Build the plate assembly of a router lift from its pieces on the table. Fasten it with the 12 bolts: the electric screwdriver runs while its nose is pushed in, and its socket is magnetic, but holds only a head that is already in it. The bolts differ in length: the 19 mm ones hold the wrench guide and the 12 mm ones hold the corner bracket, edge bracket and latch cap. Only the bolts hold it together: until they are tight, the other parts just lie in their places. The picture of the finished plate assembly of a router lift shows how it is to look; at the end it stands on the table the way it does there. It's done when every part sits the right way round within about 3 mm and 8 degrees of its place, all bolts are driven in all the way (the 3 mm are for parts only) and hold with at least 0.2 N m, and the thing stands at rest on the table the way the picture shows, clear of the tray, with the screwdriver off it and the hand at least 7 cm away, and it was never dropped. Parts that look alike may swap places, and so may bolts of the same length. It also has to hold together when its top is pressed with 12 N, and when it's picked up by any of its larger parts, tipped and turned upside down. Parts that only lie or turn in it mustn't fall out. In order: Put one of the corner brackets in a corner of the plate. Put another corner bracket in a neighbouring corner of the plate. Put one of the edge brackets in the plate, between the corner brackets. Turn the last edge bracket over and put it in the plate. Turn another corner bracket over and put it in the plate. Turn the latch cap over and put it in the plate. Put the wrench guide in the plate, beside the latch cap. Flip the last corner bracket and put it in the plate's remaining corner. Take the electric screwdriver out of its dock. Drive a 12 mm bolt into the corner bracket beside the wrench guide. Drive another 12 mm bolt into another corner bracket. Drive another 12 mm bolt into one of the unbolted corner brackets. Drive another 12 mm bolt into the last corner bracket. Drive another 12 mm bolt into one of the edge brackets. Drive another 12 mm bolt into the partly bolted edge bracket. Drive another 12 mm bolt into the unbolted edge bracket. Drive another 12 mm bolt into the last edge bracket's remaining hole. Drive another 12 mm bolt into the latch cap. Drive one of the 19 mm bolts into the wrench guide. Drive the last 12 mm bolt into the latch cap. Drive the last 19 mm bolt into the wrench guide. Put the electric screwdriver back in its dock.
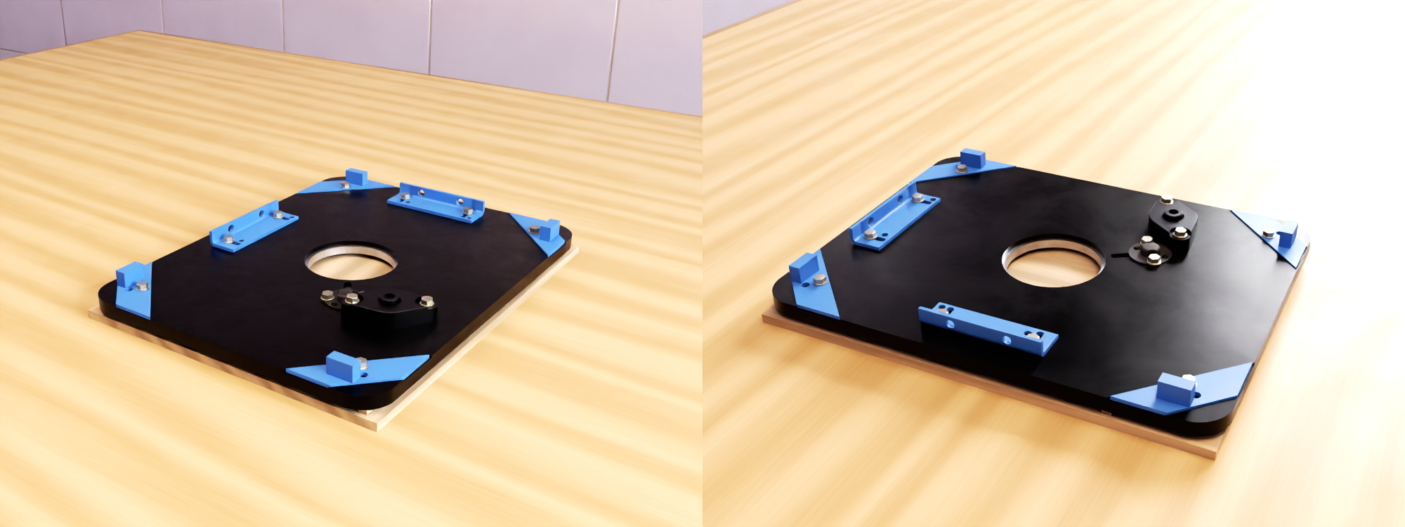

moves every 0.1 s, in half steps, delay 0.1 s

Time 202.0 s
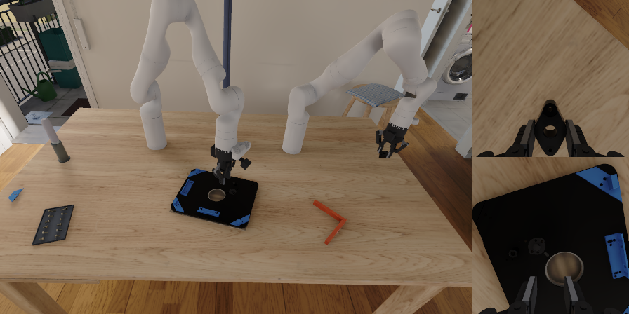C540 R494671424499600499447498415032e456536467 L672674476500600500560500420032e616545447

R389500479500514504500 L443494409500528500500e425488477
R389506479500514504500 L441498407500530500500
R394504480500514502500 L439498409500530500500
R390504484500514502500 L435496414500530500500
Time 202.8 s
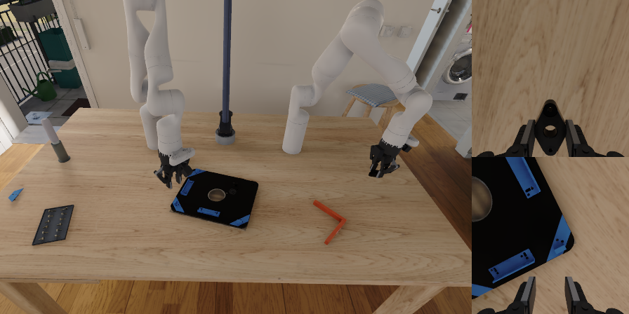C540 R448670415495600499432496427032e436530465 L646671439500600501521500402032e585540442

R394500486498514502500 L413492434498534502500
R392500488498514502500 L408492443500534502500
R388502489498514504500 L405494451500534500500
R388504489498514504500e468502485 L405494455500536500500
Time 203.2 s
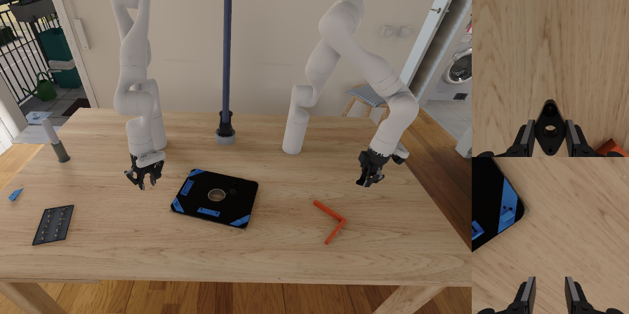C540 R425670412494600498425494434032e427528463 L628670425500600500497500400032e571538444

R389506491498514502500 L406496461500536500500
R389506493498514502500 L402500465500536500500e444494523
R391504494498514502500 L399498472500536500500
R391502496498514504500 L396494480500536500500
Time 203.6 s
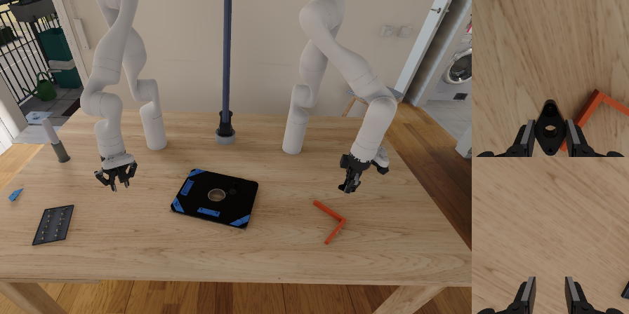C540 R402671410492600498419492442032e419529460 L608669416501600501471501404032e559536449

R391500498498514504500 L396492486500534500500
R391500498498514502500 L395496492500534500500
R388500501498516502500 L391498498500534502500
R390500507498516502500 L390498509500534502500e456492544
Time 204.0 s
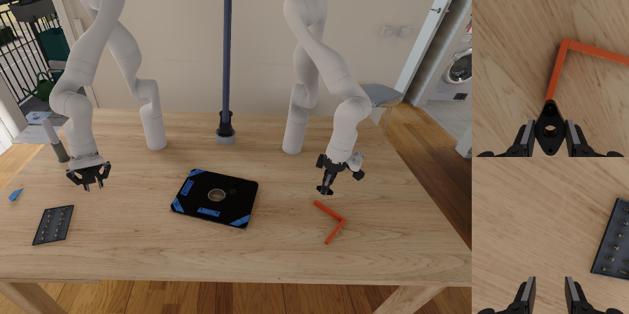C540 R379671409489599498413490451032e409530457 L585668412501600500448501415032e549534457

R389502511496514502500 L389496515500532500500
R387502513496514504500e452512487 L389494517500530500500
R387502513498514504500 L391496519500530500500
R393504512498514502500 L393498520500530500500
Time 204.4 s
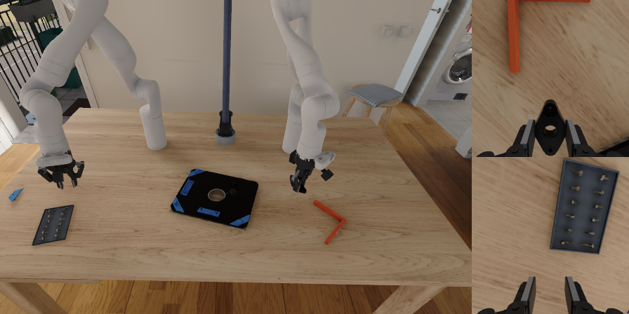C540 R355671411487599497409487461032e398532454 L562668415501600500429501429032e540532467

R389506517498514502500 L394498526500530502500
R389504517496514502500 L397494532500530502500
R389504519496514502500 L401492536500528500500
R389506519496514502500 L403492537500526500500
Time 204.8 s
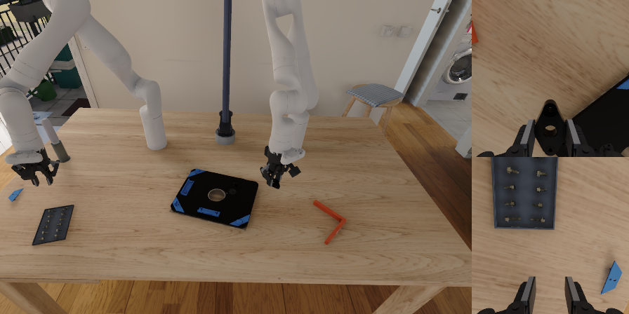C540 R331672414486599497406486471032e386536452 L539667420501600500416501446032e535531476

R391510519496514504500 L406498543500526500500
R393516516496514504500e443534487 L406504545500526500500
R411534513498510502500 L412524543502524500500
R431554509498508502500 L421544536502520500500e446528507
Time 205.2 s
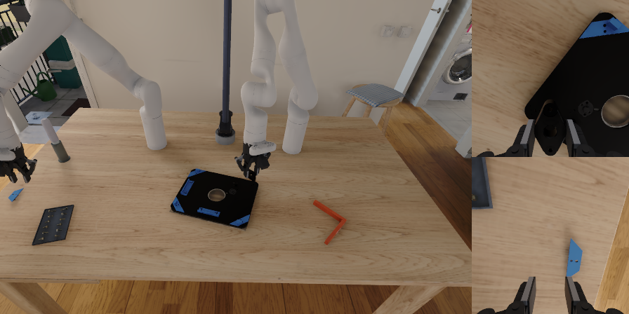C540 R308674418483599496403483481032e373542451 L519666429501600500407501464032e530532484

R458562506 L448554523500514502500
R478554500 L477552510
R492538499 L498542500
R496528500500500500500 L502528498
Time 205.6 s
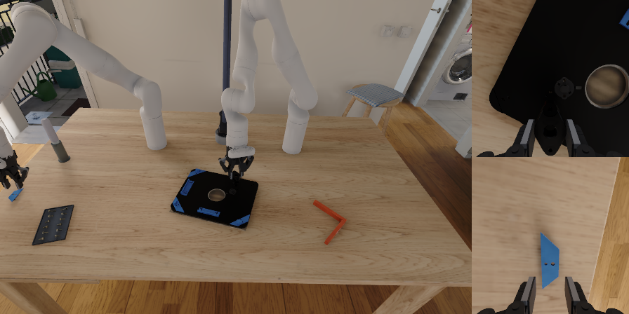C540 R298686419483598496403482484032e363551447 L507677434502600500403502474032e520537484

R496518502 L502516498
R498514500 L502510502
R500510500 L502506500
R500508502
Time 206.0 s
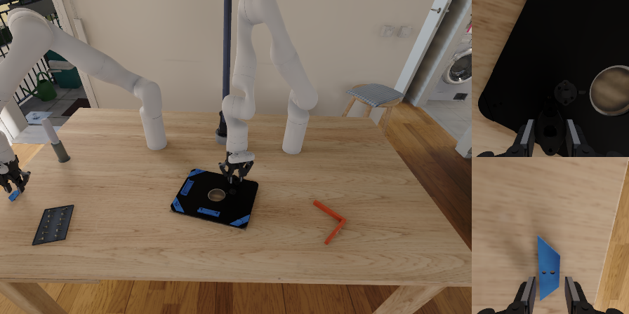C540 R297690420483598497403482485032e360554445 L507681434501600500404501474032e518539481

R500504500
R500502500 L500500500
hold
hold
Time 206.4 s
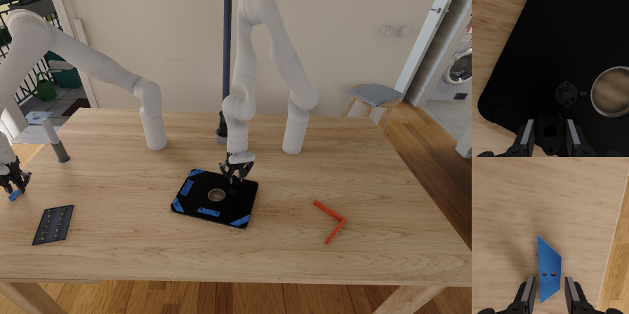C540 R297691420483598497403482485032e359554445 L507682434501600500404501473032e518539481

hold
R500500500
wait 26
L500500500500502500500
R500502500 L500502500
L502504500
R500502500500500500468 L502504500
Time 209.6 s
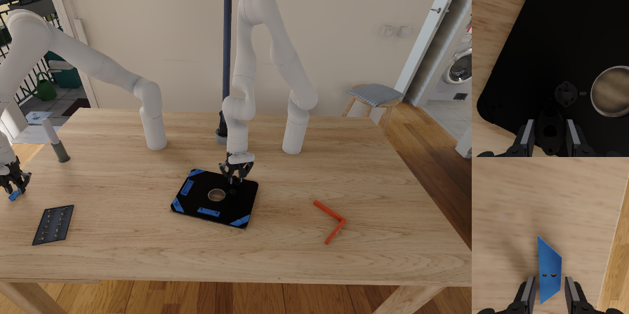C540 R297692420483598496403482484032e359554445 L507682434501600500403501474032e518539481

L500504502
hold
L500502500
L500502498
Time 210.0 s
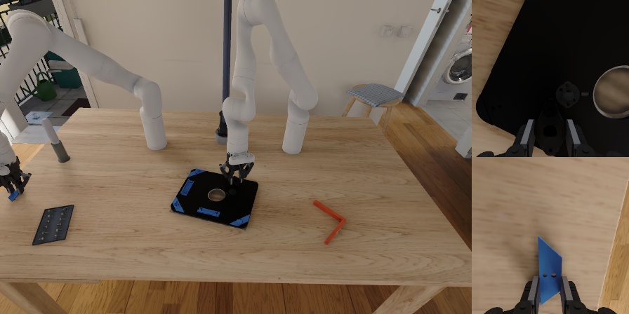C540 R297692420483598496403482484021e359554445 L507683434501600500403501474032e518540480

hold
L500504500
hold
L502502500
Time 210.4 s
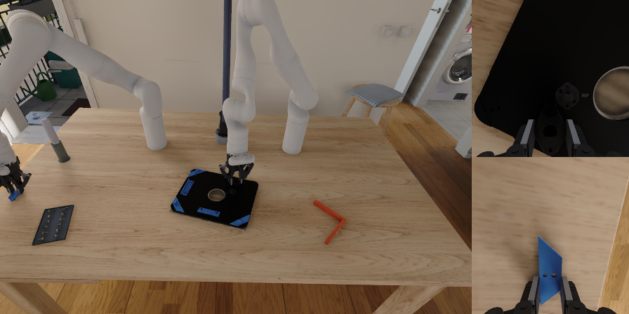C540 R297692420483598496403482484021e359554445 L507684434501600500403501474032e518540480

hold
hold
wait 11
L500502500
L500504500
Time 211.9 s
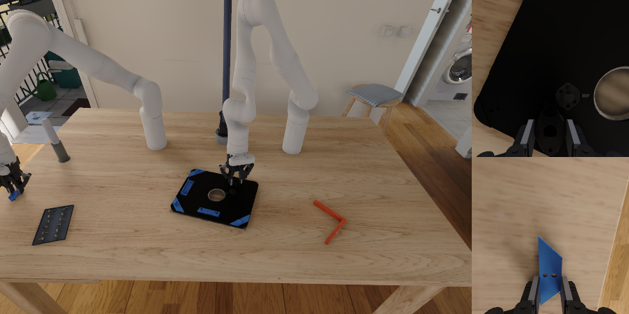C540 R297692420483598496403482484021e359554445 L507684434501600500403501474032e518540479

L500506500
L502508500
L500506500
L500506500
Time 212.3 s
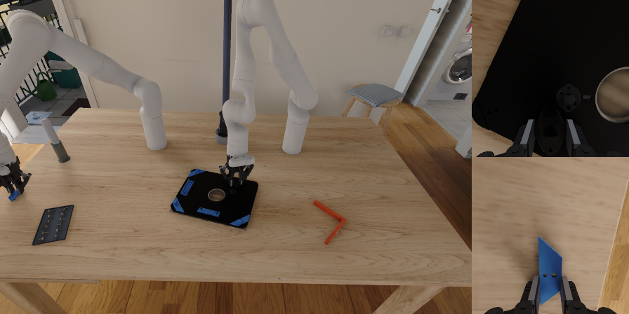C540 R297692420483598496403482484021e359554445 L507685434501600500403501474032e517541478

L500504500
L500504502
L502504500
L502506500
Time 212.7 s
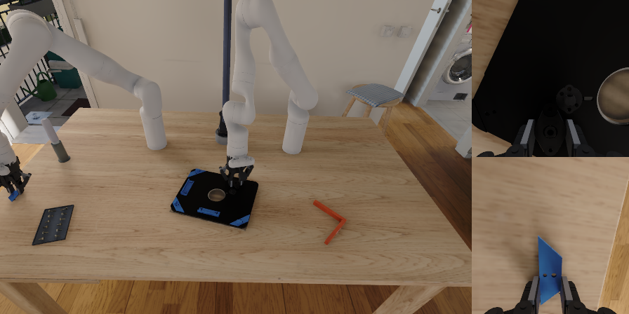C540 R297692420483598496403482484021e359554445 L507686434501600500403501474032e517541478

hold
hold
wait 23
L502502500500500500514
hold
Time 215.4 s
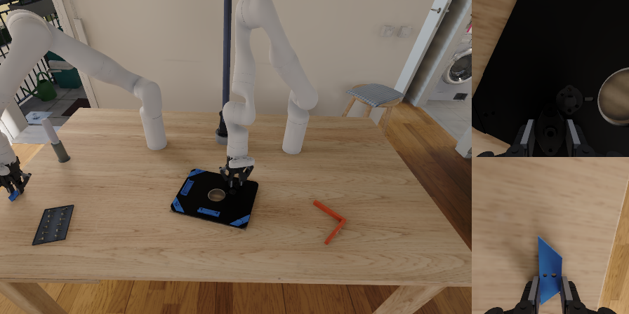C540 R297692420483598496403482484021e359554445 L507687434501600500403501474032e517542478

hold
hold
hold
R500490500 L498488500
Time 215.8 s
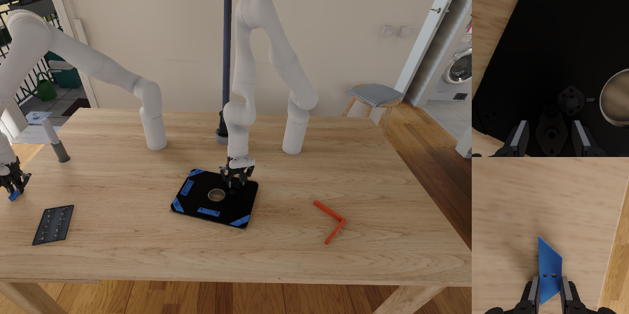C540 R297692420483598496403482484021e359554445 L508687434501600500403501474047e517542477

R502474498 L500470498
R508444497500500498500 L499442494500502504500
R518420500500500496500 L501420492501504506500
R540420496501502490500 L500424484501510514500
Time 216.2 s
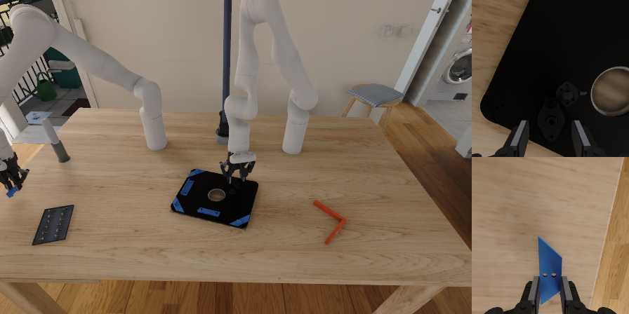C540 R298684420484599496403483484021e362551447 L508678433499600500403499475047e520538480

R567440489502504482500 L502446478502516522500e590462473
R587466486502504476500 L505470471503518528500e595470447
R589478489500504476500 L503482474503518530500e591482439
R592490493499504474500 L503492474501516528500e582492438
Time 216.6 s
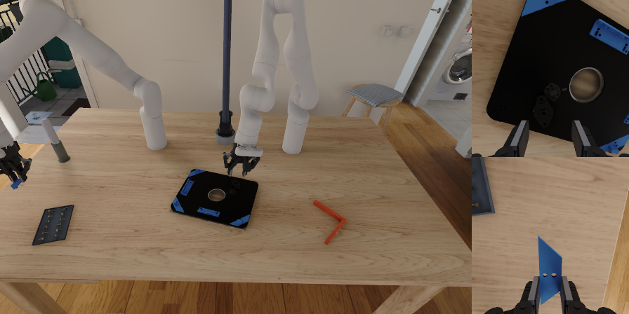C540 R315672418498600497401497487021e370542453 L508668428481598503403481487047e542529474

R594494491499504474500 L503494472501516528500e580498438
R589492489501506474500 L505492471499516528500e581502440
R591494489501504474500 L505492471499516530500e584508438
R596494491499504474500 L503494474499516532500e588514435
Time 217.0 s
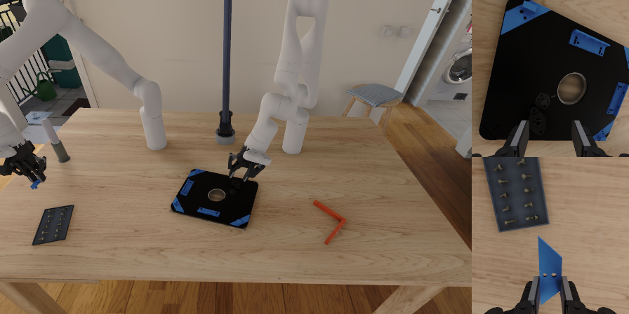C540 R332671416513599497401513490021e371541454 L509667423465594505406465498047e554529465

R600496492501504474500 L503494470499516532471e594522431
R605492488501506472500 L503492468497516532500e604530430
R609488483501504470500 L503492466495516535500e616540429
R609488481501504470500 L504492463494516537500
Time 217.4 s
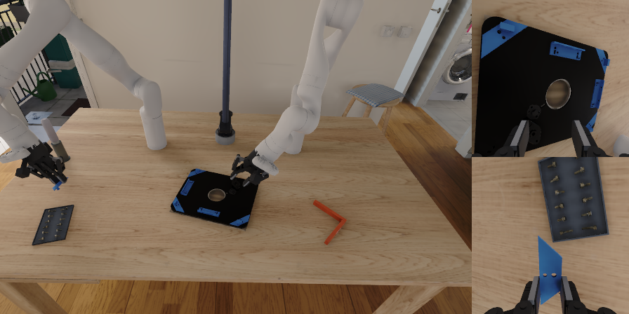C540 R353669414532595497405531494021e373540454 L510665416447584508416446510041e572533452

R609488481503504470500 L504490461494516539500
R611492481503506470500 L504490463492516539500
R609492481503506470500 L505492465492514539500
R609492483503504470500e500512480 L504492463490512537500e595576447
